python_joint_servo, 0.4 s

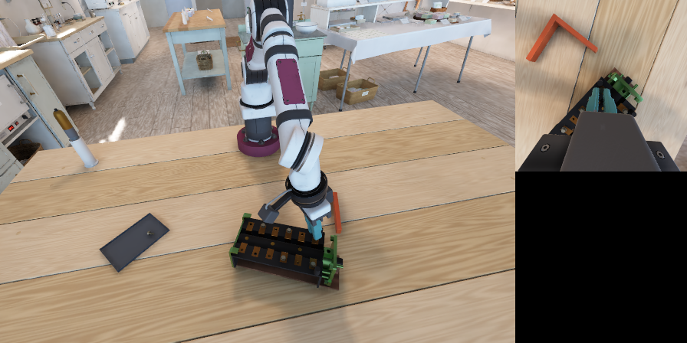R joints 2 50 72 -5 72 -132, 489 38 97, -5 23 -97, 98 22 0, 8. Camera 762 -117 539, -74 10 -66, 17 98 -4
arm.servo_j([0.034, 0.876, 1.265, -0.095, 1.264, -2.310])
arm.gripper.move(0.008)

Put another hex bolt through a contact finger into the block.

arm.servo_j([0.034, 0.882, 1.262, -0.093, 1.260, -2.309])
arm.gripper.move(0.000)
